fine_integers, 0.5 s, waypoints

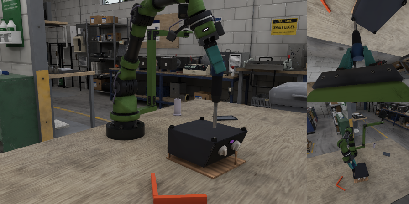R 487 -115 324, 33 22 -92, -54 84 1, 34. Camera 821 -805 378, -62 76 -20, 77 64 0
48676,-11528,32424,-7753,26290,1713,3427

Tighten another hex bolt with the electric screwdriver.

49160,-11679,31711,-7716,26253,1688,92
